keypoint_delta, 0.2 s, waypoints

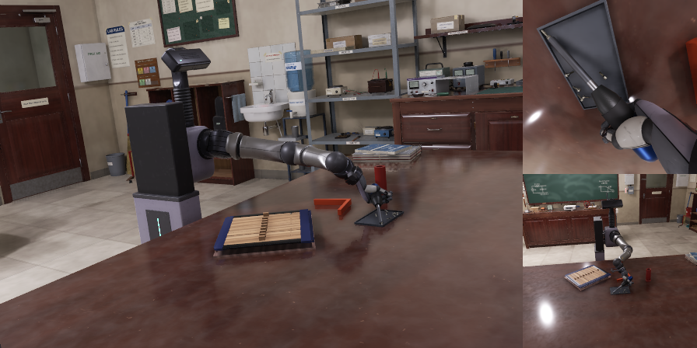R 360 474 1731, 97 15 -18, -10 96 27, 0, tips 13 41 102, 17 49 103, 4 35 103, -10 45 101. Base. Camera 526, -2 20 98, 99 11 0

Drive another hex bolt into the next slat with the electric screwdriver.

R500500498500500500500500500t499507497i500494498m500498499r500500500 B500500500
